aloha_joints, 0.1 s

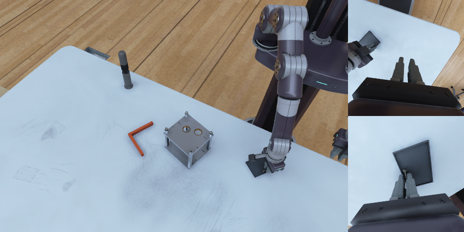R joints -27 57 50 42 11 34 -116, 440 33 785, -9 7 -99, -71 -70 1, 9. L joints 4 0 59 90 0 30 0, 383 211 979, 0 0 -100, -8 100 0, 16. Torso joints 788. Base. Camera 1066 -72 1863, -50 -29 -81, -49 87 0
[0.069, 0.008, 1.037, 1.570, 0.001, 0.527, 0.003, 0.17, -0.476, 0.987, 0.874, 0.733, 0.184, 0.588, -2.029, 0.10, 0.788, 0.000, 0.000, 0.000]

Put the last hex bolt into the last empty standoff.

[0.069, 0.008, 1.037, 1.570, 0.001, 0.528, 0.004, 0.17, -0.476, 1.002, 0.869, 0.725, 0.184, 0.585, -2.030, 0.10, 0.788, 0.000, 0.000, 0.000]
